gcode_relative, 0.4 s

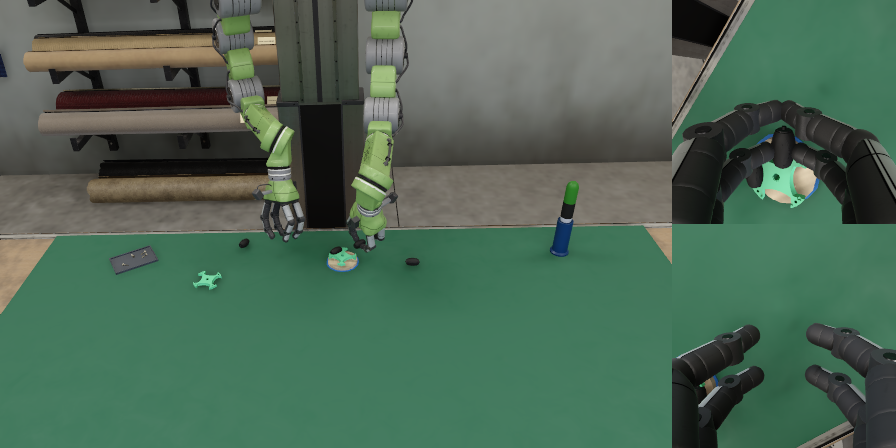R 412 -90 67, 31 1 -95, -61 -77 -20, 34, tips 18 -25 147, 18 25 146, -18 25 147, -18 -25 147. L 430 127 59, -42 -6 -90, 71 60 -37, 0, tips 18 3 146, 18 -7 146, -18 -14 146, -18 14 145. Base. Camera 1722 96 963, -83 -3 -55, -1 100 -3

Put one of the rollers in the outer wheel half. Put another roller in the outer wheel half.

T1 G91 G1 X-19.6 Y-85.5 Z-3.4 A-5.6 B5.3 C7.9 S33.7
